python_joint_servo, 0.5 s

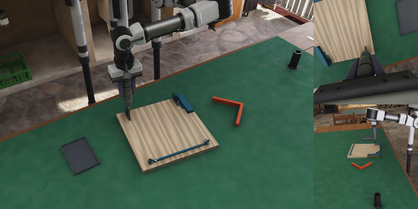R joints 26 104 94 110 79 81 -94, 319 -465 159, 0 0 -100, -64 -77 0, 35. Torso joints 625. Base. Camera 825 -1199 896, -34 66 -67, 89 46 0
arm.servo_j([0.446, 1.810, 1.645, 1.913, 1.371, 1.421, -1.648])
arm.gripper.move(0.035)
torso.move(0.625)
base.move(0.000, 0.000, 0.000)

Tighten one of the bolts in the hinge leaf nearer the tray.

arm.servo_j([0.447, 1.810, 1.645, 1.916, 1.371, 1.420, -1.651])
arm.gripper.move(0.000)
